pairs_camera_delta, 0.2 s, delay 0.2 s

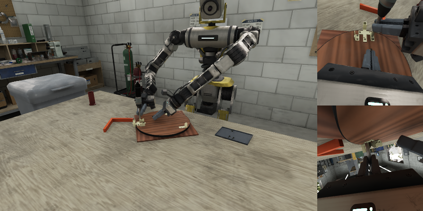R -102 39 1021, -26 68 -68, 95 6 -31, 10. L -18 64 1020, -76 59 28, 5 -37 93, 2. Base. Camera 481, -4 -93 -37

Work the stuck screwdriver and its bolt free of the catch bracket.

R: position x=+0 y=-1 z=+1 rotation rx=-0.1 ry=-7.2 rz=-2.8 grip=-5 | L: grip=-2 | base forward=+0 left=+0 turn_left=+0.0
